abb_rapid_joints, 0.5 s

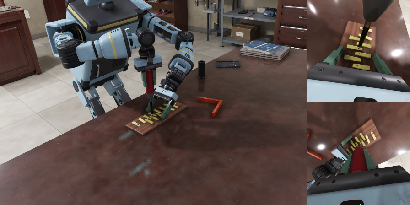R joints 123 28 -85 87 -87 97 -100, 557 -137 194, -1 -1 -100, -35 -94 1, 33. L joints 100 13 -94 73 -69 35 -49, 550 -112 27, 2 -77 -63, -100 -2 0, 90. Torso joints 374. Base. Camera 1437 -889 731, -66 58 -48, 69 72 -8
T_ROB_R: MoveAbsJ [123.2,28.2,-85.5,87.2,-86.9,96.7,-100.3], vmax, fine, tool0;
T_ROB_R: g_MoveTo 33.3;
T_ROB_L: MoveAbsJ [100.4,13.2,-93.7,73.2,-69.4,35.5,-48.7], vmax, fine, tool0;
T_ROB_L: g_MoveTo 90.3;
Set_torso [373.5];
Set_base [0.0,0.0,0.0];

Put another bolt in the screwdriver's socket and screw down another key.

T_ROB_R: MoveAbsJ [123.0,28.1,-85.6,87.3,-87.1,96.5,-100.1], vmax, fine, tool0;
T_ROB_R: g_MoveTo 0.2;
T_ROB_L: MoveAbsJ [100.3,13.1,-93.9,73.0,-69.6,35.5,-48.8], vmax, fine, tool0;
